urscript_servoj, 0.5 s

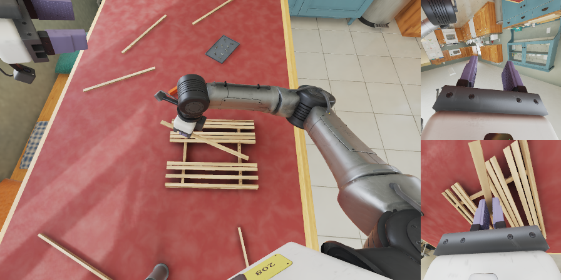R joints 56 29 -65 110 69 -93 -151, 460 -62 101, 0 23 -97, 68 -71 -17, 11. L joints 91 39 -73 92 127 -49 124, 580 56 421, 12 -92 -38, 96 1 30, 50. Torso joints 355. Base. Head -26 69. Camera 210 -25 638, 32 -16 -93, -44 -90 0
servoj([0.9791, 0.5094, -1.1274, 1.9238, 1.2012, -1.6267, -2.6418]) # right
rq_move(226) # right
servoj([1.5868, 0.6782, -1.2708, 1.6085, 2.2226, -0.8559, 2.1652]) # left
rq_move(120) # left
set_torso([0.355])
set_base([0.000, 0.000, 0.0000])
set_head([-0.4591, 1.2000])

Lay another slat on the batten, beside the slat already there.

servoj([1.0484, 0.4906, -1.3601, 1.9266, 1.1271, -1.6667, -2.8625]) # right
rq_move(255) # right
servoj([1.5875, 0.6787, -1.2708, 1.6092, 2.2226, -0.8560, 2.1663]) # left
set_base([0.000, 0.000, -0.0001])
